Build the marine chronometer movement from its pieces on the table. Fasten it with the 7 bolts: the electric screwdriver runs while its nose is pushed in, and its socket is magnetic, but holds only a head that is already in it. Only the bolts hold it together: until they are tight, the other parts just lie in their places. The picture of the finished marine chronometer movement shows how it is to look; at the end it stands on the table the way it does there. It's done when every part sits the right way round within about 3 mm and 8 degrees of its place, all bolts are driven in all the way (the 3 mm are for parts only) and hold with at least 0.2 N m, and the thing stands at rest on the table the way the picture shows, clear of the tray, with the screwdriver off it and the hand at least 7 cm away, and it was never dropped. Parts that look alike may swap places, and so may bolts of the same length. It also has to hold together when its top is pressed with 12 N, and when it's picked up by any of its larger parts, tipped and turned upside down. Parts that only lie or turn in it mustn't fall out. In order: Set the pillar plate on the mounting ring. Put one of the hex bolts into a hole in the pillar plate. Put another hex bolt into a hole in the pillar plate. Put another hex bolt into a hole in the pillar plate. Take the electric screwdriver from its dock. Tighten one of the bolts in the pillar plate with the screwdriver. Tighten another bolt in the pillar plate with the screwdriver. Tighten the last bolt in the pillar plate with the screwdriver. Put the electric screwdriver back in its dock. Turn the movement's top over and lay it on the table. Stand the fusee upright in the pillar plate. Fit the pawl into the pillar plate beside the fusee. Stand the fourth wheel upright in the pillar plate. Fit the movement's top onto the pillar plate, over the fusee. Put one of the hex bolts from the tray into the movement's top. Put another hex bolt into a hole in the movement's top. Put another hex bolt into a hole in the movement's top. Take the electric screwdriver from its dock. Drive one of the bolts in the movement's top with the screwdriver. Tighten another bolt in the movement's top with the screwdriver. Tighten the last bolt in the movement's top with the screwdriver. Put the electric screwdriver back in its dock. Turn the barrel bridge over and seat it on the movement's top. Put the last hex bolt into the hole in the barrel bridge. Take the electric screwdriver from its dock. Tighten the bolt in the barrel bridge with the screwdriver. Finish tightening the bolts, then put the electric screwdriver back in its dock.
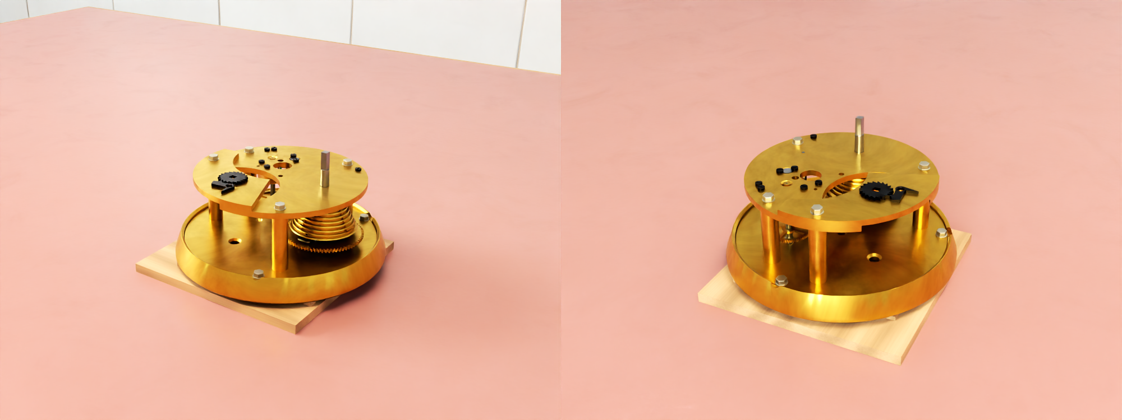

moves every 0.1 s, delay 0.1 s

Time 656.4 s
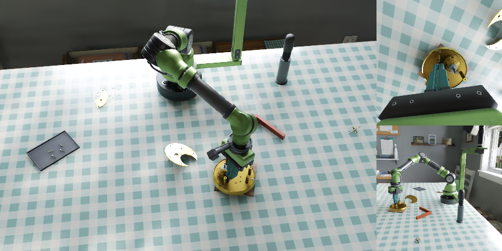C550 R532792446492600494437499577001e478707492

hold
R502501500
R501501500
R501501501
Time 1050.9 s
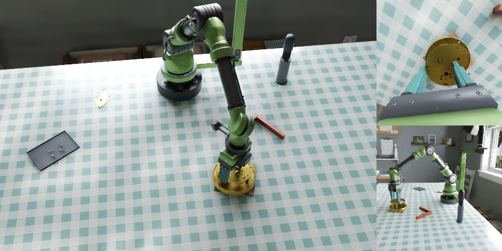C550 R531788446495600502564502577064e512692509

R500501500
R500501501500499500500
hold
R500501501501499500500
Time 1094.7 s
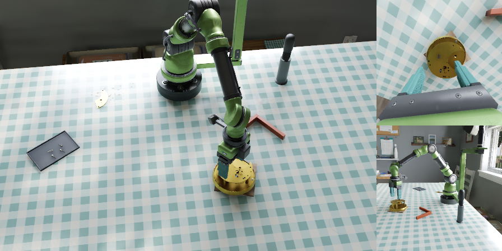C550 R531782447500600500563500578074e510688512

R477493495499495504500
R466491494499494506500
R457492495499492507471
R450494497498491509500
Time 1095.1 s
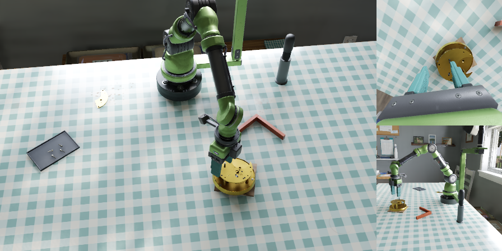C550 R522779445494600498557505582047e507687513

R446496497498490510500
R445498497499490510500
R444499499500491510500
R445499501500491510500
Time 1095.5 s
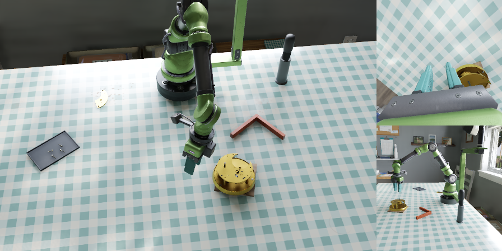C550 R496777443480598494542514590034e500684515

R445499503500490510500
R445500505500490510500
R447502506500491510500
R447503508501491510500
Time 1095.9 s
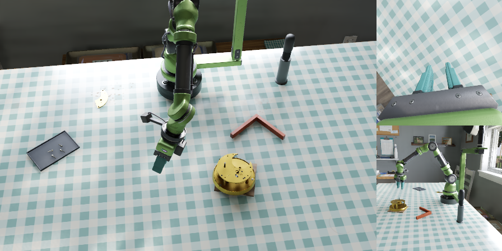C550 R472777445467594490525519595032e496683517

R448503510501491511500
R448504511501492511500
R448506513502492510500
R449508514502492510500
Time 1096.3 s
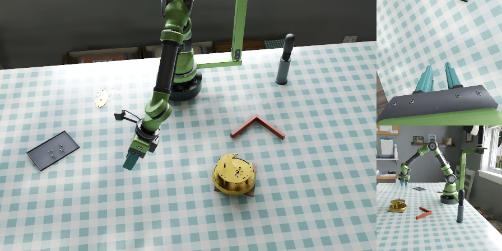C550 R452778448455589487511520597032e493682517

R449508516502492511500
R449508518503492511500
R450509520503492510500e499507490
R451510522503493510500
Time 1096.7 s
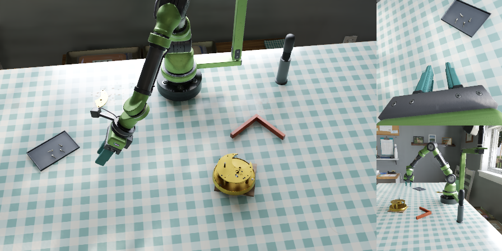C550 R429782455444581484496517598032e489684515

R453511523503493511500
R455513524503493511500
R459515524504494510500
R463514524504494509500e533562450
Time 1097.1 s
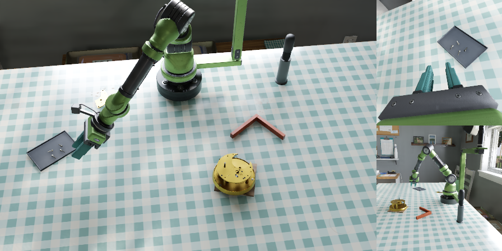C550 R406788467433572481482510598032e497697500

R467512522503494509500
R471511520502495509500
R478510516502496507500
R485509512502498505500
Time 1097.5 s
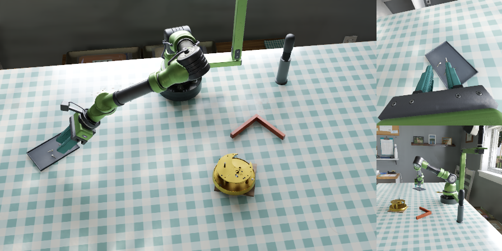C550 R392794476426564478473502596032e502722485

R492506506501499503500
hold
R500500501
hold
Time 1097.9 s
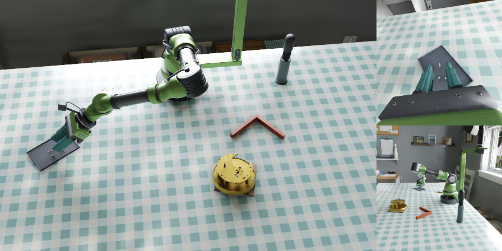C550 R389796478424561478472500596032e502727483

R500500500
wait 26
R499501500500500500480
R498502499
R498502499500499500500
R498502500
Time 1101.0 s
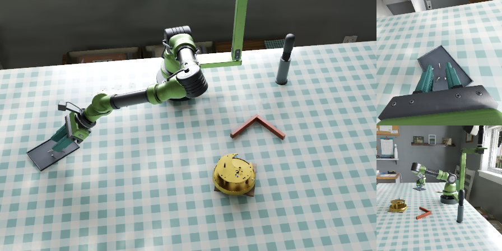C550 R388796478424561478472500596032e502727483

R498502500
R498502499
R497502499500499500500
R496503499
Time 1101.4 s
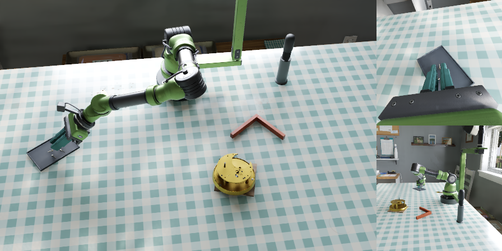C550 R388797478424561477471500596012e501729482

R495504499
R494505498
R494505497
R495504498
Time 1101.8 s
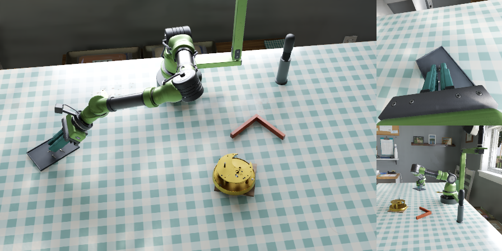C550 R385799477425561477470500595012e498731481

R496503499
R497503499
hold
R499501500
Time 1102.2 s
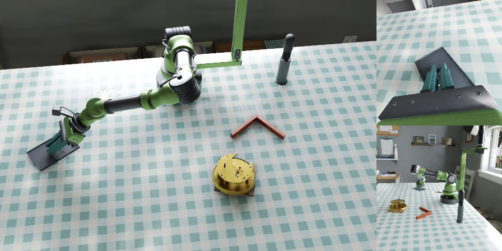C550 R383800477425561477470500595012e497732481

R500501500500500500488
hold
hold
hold
hold
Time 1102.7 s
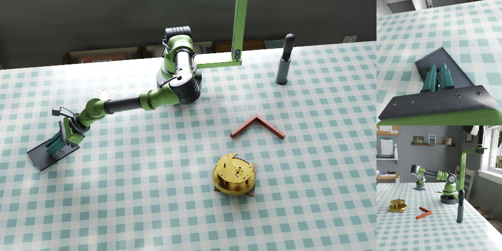C550 R383800477425561477470500595006e496732481

hold
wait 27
R500500500
R501497499500500499500
R504493498499500498500
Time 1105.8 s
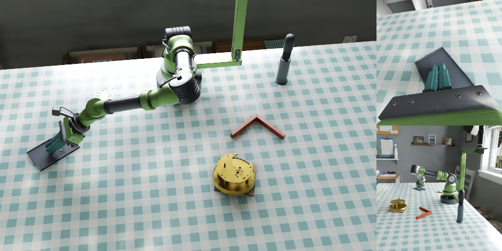C550 R383800476425562477470500595006e496731481

R510490494498501497500
R519490489496502494500
R530491483494504491500
R539492480492506488500
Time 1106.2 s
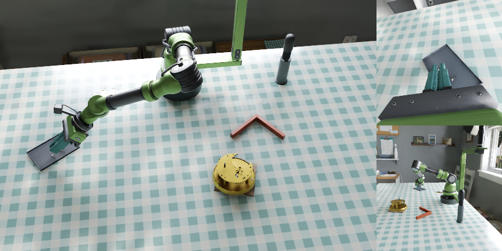C550 R390796473429566475473506596006e498723484

R545494479492506486500
R549496480492507485500
R551496481491507485500
R551495481491507485500
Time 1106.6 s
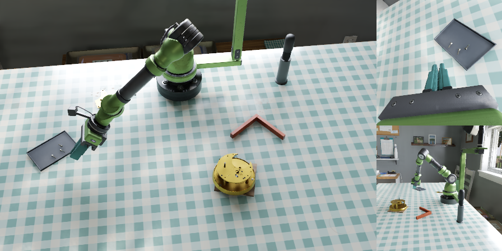C550 R410794464441576473486523596006e497699498

R551496483492508485500
R551495485493508485500
R552496488493508484500
R552495490494509484500
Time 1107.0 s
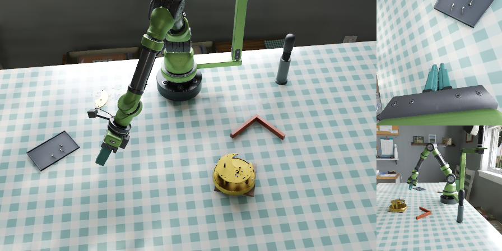C550 R435791457457585469506537593006e485682517

R553495492494509484500
R553495494495509484500
R553495496495509484500
R552494498495509484500
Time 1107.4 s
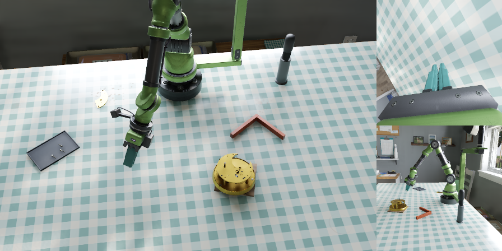C550 R455788454471590467525540588006e485680523

R552494500496509484500
R552494502497509483500
R553494504497509483500
R552494505498510483500
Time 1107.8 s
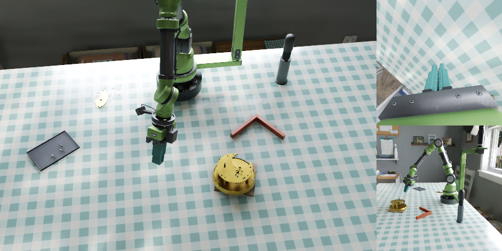C550 R478786455488593464546537581006e486677529

R551494506498510484500
R549494507499509484500
R548493508499509483500
R547493510500510483500
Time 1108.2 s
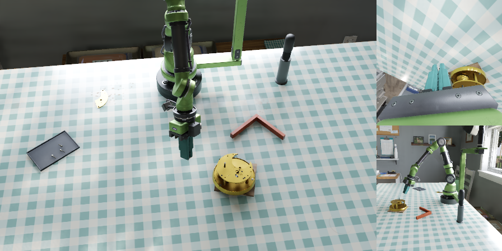C550 R503782458508592462567523570006e488675535

R546493512500509484500
R544494512500508484500
R538499511501508486500
R531504508501506489500
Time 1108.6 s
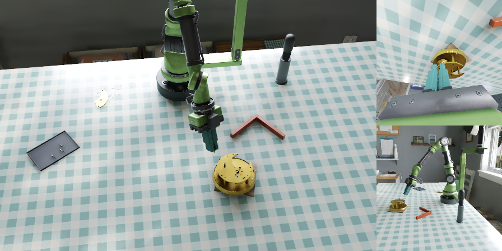C550 R521780463523589461579506560006e490674538

R523509504501503492500
R514511500500502495500
R507510499
R503508499
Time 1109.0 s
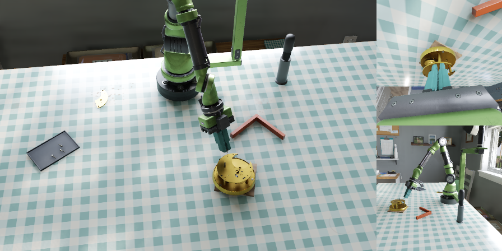C550 R528784464529587460582499558006e489675534

hold
hold
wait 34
R500501500
R500502500500501500500
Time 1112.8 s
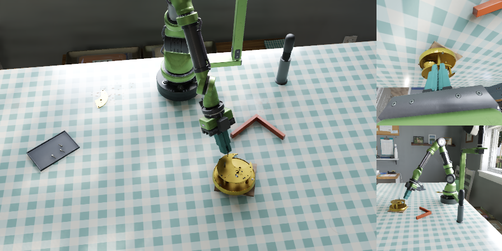C550 R529785464529587460582499558006e489676532

R501502500
R500502500500501500500
R500502500
R500502501
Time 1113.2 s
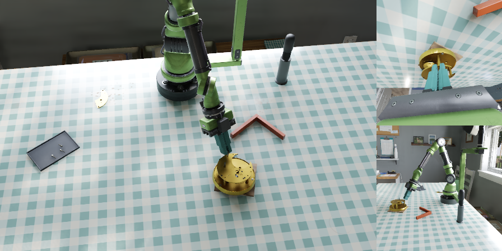C550 R529786464529587460582499557006e490676531

R500502501
R500502500
hold
hold
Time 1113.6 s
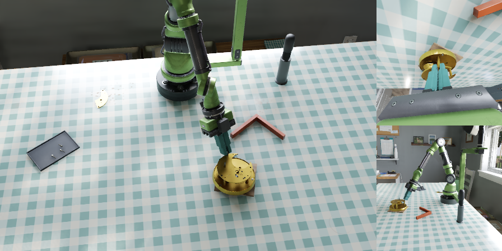C550 R529787464529587459583499556006e489676530

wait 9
R500500500
R500499500
hold
R500499499
R500500499
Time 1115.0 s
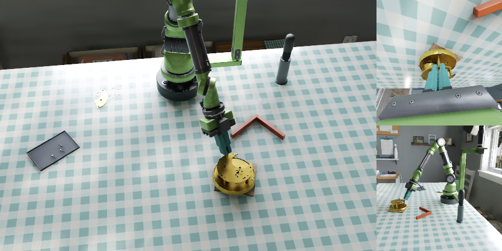C550 R529786464528587460583499556006e490676531

R500501500
R500502500
hold
hold
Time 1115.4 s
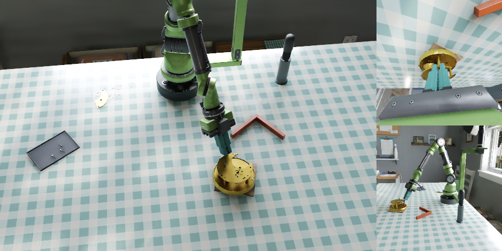C550 R529787464529587459583499556006e489676530

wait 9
R500500501
R499499501
hold
R500499500
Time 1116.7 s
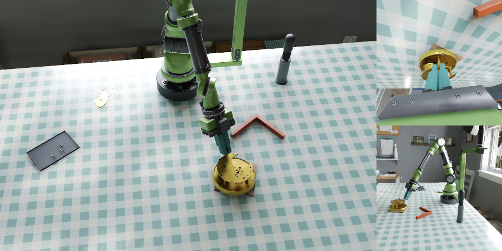C550 R529786464528587460583499556006e489676531

R500500500
R500501500
R500502500
hold
R500502500
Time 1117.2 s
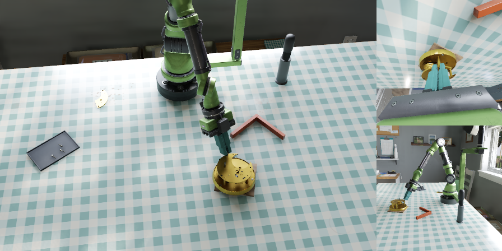C550 R529787464529587459582499557006e489676530

R500502500501501500500
hold
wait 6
R500501500
R500500500
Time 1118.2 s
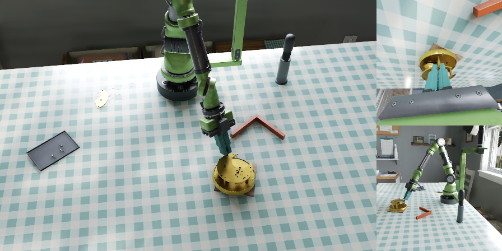C550 R529787464528587460583499556006e490676530

R500499500
hold
R501500500
hold
